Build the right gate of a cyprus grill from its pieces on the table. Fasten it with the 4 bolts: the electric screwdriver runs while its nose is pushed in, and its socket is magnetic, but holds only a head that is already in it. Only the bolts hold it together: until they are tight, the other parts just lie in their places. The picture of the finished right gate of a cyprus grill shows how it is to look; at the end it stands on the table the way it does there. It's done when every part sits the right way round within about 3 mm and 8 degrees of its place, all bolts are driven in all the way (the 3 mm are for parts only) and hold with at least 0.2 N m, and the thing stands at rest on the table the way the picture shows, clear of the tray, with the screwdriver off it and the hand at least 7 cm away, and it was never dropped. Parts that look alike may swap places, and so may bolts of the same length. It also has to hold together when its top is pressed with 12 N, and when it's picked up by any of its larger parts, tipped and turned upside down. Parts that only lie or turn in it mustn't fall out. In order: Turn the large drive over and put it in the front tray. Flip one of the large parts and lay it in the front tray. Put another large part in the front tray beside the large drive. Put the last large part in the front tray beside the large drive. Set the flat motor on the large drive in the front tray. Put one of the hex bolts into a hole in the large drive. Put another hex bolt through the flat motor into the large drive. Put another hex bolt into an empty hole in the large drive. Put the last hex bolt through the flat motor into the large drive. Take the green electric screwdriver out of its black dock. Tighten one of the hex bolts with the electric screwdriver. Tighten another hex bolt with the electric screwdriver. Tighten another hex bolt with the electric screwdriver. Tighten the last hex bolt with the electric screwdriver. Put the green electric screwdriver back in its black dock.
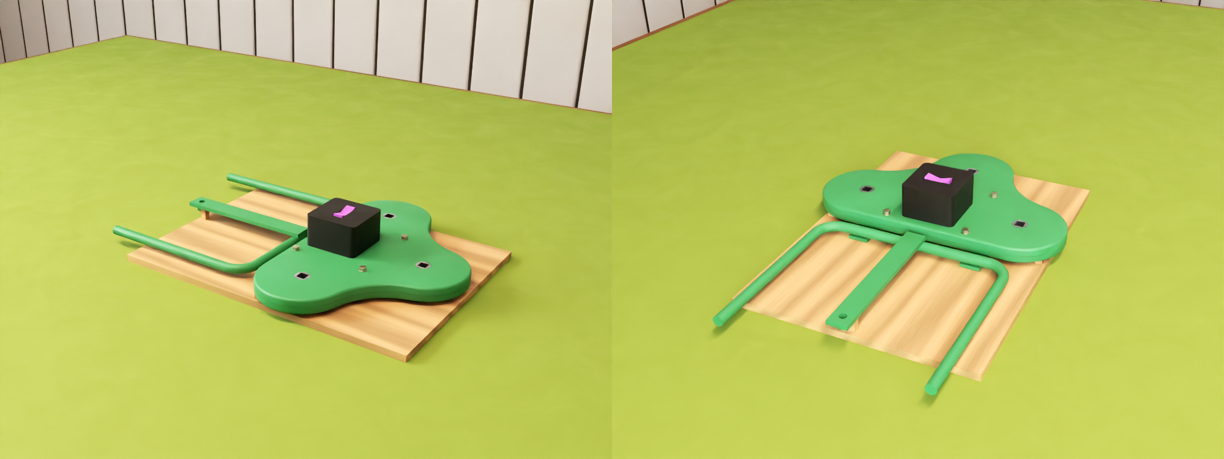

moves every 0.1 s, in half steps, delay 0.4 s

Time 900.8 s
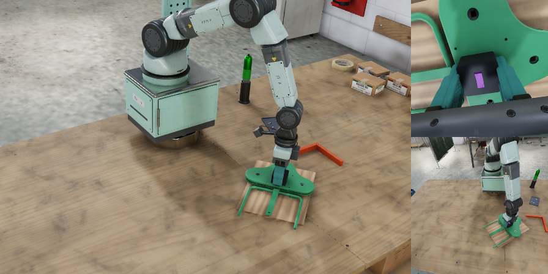C531 R566733585499600500531500595048e534601598

R497500499500506500500
R499500498
R502502499501502502500
R503502501501498502500
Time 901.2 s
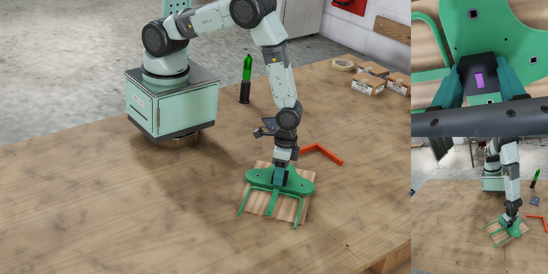C531 R566734585500600500529500596048e534602598

R501502502499496503500
R499502503
R498502501500500500500
R498502501500504500500
